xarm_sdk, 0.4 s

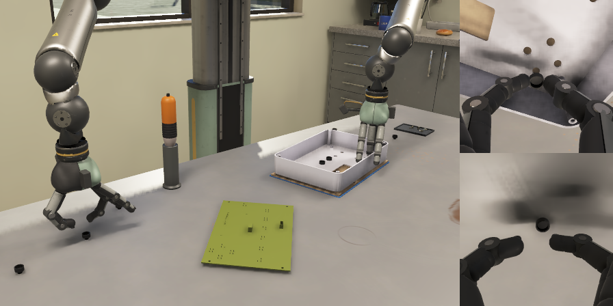R 322 -693 38, 0 0 -100, -4 100 0, 24, tips 0 -22 129, 23 99 133, 0 20 130, -23 102 129. L 433 114 48, 0 0 -100, -53 85 0, 13, tips 0 17 145, 23 -91 138, 0 -14 146, -23 -91 138. Base. Camera 1172 -986 514, -73 58 -35, 62 78 1
right.set_servo_cartesian([322.5, -693.1, 37.7, 179.9, -0.1, -177.8])
right.set_gripper_position(163)
right.move_thumb(0.0, -21.7, 128.7)
right.move_index(23.0, 98.5, 132.8)
right.move_middle(0.0, 20.2, 130.5)
right.move_ring(-23.0, 102.4, 129.1)
left.set_servo_cartesian([433.4, 113.7, 47.6, 179.9, 0.1, -148.3])
left.set_gripper_position(89)
left.move_thumb(0.0, 16.7, 144.7)
left.move_index(23.0, -91.1, 138.1)
left.move_middle(0.0, -14.3, 146.0)
left.move_ring(-23.0, -90.8, 138.1)
base.move(0.0, 0.0, 0.0)

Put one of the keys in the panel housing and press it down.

right.set_servo_cartesian([322.4, -692.9, 37.9, 180.0, -0.1, -177.8])
right.move_thumb(0.0, -22.0, 128.7)
right.move_index(23.0, 102.7, 128.7)
right.move_middle(0.0, 20.3, 130.4)
right.move_ring(-23.0, 102.5, 129.1)
left.set_servo_cartesian([433.1, 113.9, 36.8, 179.9, 0.1, -148.3])
left.set_gripper_position(0)
left.move_thumb(0.0, 14.7, 143.5)
left.move_index(23.0, -91.3, 137.9)
left.move_middle(0.0, -11.4, 144.9)
left.move_ring(-23.0, -90.7, 138.2)
base.move(0.1, 0.0, 0.0)
